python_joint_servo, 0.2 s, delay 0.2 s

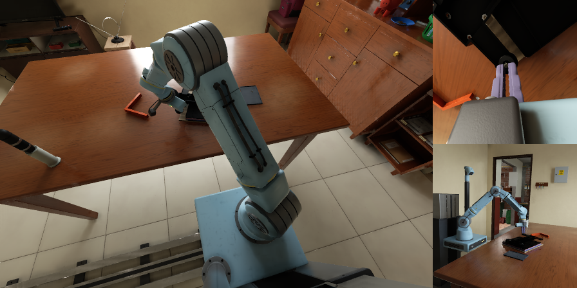R joints -28 39 1 94 -41 54 82, 582 215 69, 20 -24 -95, -76 -64 0, 6. Torso joints 398. Base. Camera 7 168 612, 52 -13 -84, -24 -97 0
arm.servo_j([-0.487, 0.678, 0.016, 1.636, -0.708, 0.950, 1.427])
arm.gripper.move(0.006)
torso.move(0.398)
base.move(0.000, 0.000, 0.000)

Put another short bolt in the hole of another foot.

arm.servo_j([-0.486, 0.678, 0.016, 1.636, -0.707, 0.950, 1.426])
arm.gripper.move(0.011)
